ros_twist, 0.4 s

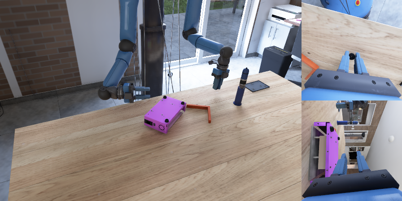R 416 -245 905, 40 91 3, -18 5 98, 32. L 358 240 801, 6 -14 -99, -7 99 -15, 19. Base. Camera 1356 -606 1547, -77 31 -56, 37 93 0

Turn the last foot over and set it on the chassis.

right_twist: {linear: {x: 0.052, y: 0.179, z: 0.017}, angular: {x: -0.59, y: -0.83, z: 0.86}}
right_gripper: {position: 0.037}
left_twist: {linear: {x: 0.073, y: -0.127, z: 0.043}, angular: {x: -0.83, y: -0.31, z: 0.27}}
left_gripper: {position: 0.000}
cmd_vel: {linear: {x: 0.000, y: 0.000}, angular: {z: 0.000}}
